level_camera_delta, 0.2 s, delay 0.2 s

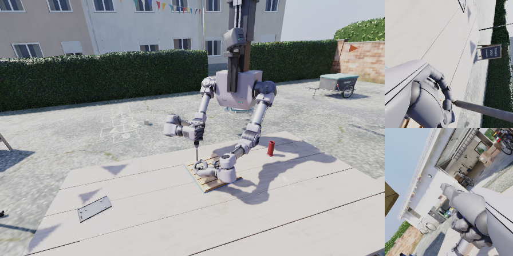R 64 399 881, 96 -3 27, 27 -6 -96, 0, tips 65 95 80, 21 35 64, 5 32 59, -11 30 56, -27 40 69. L 0 613 866, -36 -14 92, 74 -65 19, 0, tips 15 -42 108, 21 -50 109, 5 -44 67, -12 -41 60, -27 -39 54. Base. Camera 734, -2 41 91, 100 5 0

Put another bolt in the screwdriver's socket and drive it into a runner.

R500500500500500501500t499501500i500502497m500504498r500501498l500501499 L500495500500500500500t501497498i500503498m500500500r500500500l500500500 B500500500
